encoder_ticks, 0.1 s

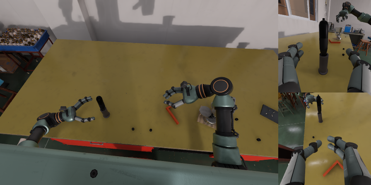R joints 6 11 113 63 -101 28, 439 -102 261, 6 77 -64, 100 -8 0, 14, tips 0 -16 146, 12 15 146, -12 15 146. L joints -6 34 57 133 -87 -32, 403 317 146, 42 -91 0, -91 -42 0, 116, tips 0 68 146, 12 -66 147, -12 -66 147. Torso joints 811. Base. Camera 122 8 799, 54 5 -84, 10 -100 0
2111,2177,3331,2764,903,2363,14,0,-16,146,12,15,146,-12,15,146,1985,2437,2693,3562,1055,1683,116,0,68,146,12,-66,147,-12,-66,147,811,0,0,2048

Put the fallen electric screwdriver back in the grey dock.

2111,2177,3331,2764,903,2363,14,0,-16,145,12,15,147,-12,15,147,1985,2437,2693,3562,1054,1683,116,0,67,146,12,-66,147,-12,-66,146,811,0,0,2048
